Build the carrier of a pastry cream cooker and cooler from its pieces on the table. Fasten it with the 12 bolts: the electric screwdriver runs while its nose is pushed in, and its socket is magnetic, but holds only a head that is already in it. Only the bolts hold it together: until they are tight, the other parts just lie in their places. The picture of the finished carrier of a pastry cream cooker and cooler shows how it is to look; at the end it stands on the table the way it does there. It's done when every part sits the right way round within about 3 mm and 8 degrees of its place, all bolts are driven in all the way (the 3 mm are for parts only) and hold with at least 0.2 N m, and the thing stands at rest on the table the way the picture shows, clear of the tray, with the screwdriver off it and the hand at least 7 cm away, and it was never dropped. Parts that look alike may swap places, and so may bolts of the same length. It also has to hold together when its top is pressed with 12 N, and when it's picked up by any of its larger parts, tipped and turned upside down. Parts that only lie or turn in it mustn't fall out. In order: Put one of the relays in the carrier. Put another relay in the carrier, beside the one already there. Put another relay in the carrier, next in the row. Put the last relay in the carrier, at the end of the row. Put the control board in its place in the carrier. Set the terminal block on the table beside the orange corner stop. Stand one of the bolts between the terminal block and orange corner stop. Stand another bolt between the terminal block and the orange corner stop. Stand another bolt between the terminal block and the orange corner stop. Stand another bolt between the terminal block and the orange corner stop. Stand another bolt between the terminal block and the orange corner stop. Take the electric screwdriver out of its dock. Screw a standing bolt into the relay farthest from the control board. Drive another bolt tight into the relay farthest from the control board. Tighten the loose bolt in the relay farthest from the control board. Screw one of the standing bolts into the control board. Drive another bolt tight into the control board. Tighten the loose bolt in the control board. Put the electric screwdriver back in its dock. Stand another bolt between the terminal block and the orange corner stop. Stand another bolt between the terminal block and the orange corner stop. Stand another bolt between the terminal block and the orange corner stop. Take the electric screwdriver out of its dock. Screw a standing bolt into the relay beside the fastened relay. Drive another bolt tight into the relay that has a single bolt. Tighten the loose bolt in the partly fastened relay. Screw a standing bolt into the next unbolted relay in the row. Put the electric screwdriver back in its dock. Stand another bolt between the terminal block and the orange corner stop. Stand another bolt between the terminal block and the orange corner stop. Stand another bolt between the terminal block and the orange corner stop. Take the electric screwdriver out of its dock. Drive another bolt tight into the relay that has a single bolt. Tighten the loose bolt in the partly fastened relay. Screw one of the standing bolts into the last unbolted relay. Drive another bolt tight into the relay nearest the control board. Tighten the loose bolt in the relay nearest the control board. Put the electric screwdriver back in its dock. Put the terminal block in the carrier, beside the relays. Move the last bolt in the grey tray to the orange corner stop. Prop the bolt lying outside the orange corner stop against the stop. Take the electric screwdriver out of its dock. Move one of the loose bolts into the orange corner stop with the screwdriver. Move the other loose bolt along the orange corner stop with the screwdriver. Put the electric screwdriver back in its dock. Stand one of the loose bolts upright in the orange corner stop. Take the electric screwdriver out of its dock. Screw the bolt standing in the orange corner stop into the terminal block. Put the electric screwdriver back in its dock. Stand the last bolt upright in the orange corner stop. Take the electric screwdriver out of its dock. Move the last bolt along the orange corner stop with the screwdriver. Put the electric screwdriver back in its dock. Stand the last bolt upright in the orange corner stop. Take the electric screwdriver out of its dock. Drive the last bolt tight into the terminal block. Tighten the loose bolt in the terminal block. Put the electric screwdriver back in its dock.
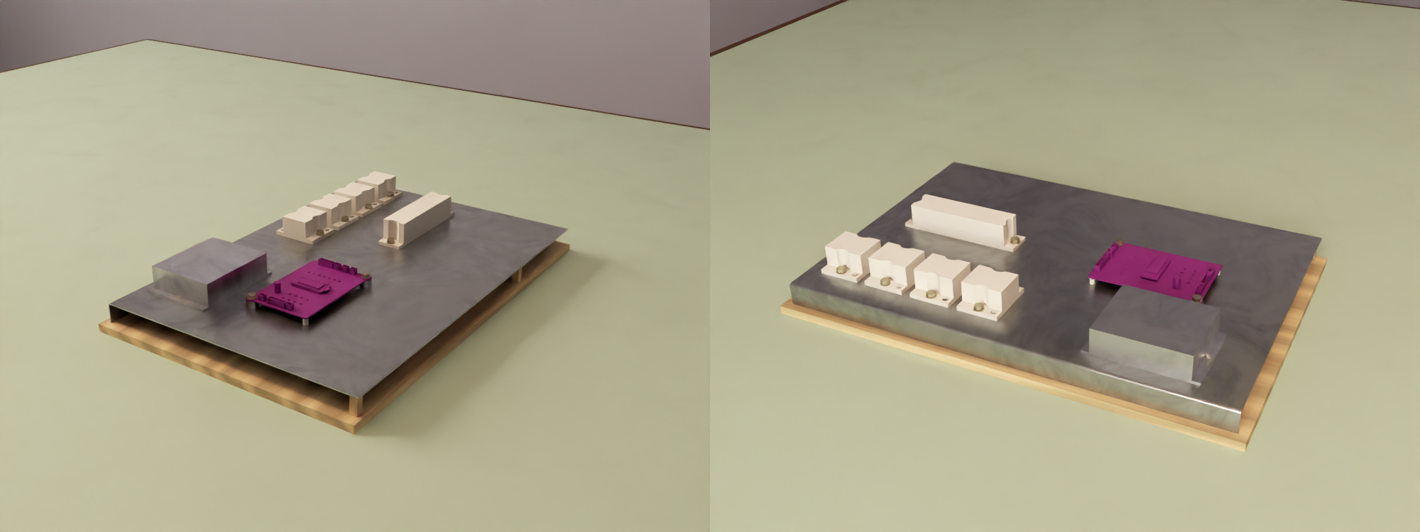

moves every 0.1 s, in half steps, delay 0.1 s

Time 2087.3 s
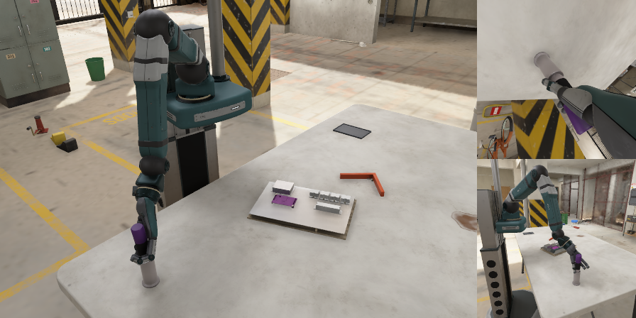C527 R423658445433526431565565460000t579581586i523581604m505584611e446540521

Rt477519493i501498500
R504504499504504493500t475519493
R504506499512506491500t473520492
R504506501516506490500t471521491
